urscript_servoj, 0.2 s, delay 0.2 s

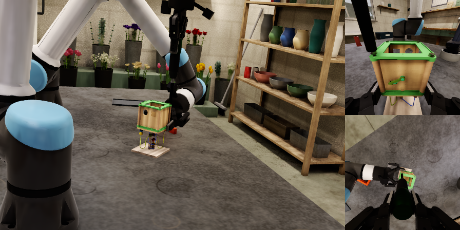R joints 33 6 87 90 90 -117, 427 -24 325, -4 -3 -100, -50 -86 4, 34. L joints 14 33 104 76 32 25, 398 -11 82, -66 -70 -26, -73 68 1, 74. Camera 67 -1169 439, 30 92 -26, 95 -28 10
servoj([0.5726, 0.0970, 1.5158, 1.5684, 1.5699, -2.0392]) # right
rq_move(152) # right
servoj([0.2386, 0.5770, 1.8203, 1.3261, 0.5659, 0.4339]) # left
rq_move(34) # left

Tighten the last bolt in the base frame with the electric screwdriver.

servoj([0.5739, 0.0987, 1.5224, 1.5755, 1.5702, -2.0375]) # right
rq_move(178) # right
servoj([0.2384, 0.5767, 1.8206, 1.3262, 0.5664, 0.4319]) # left
rq_move(62) # left
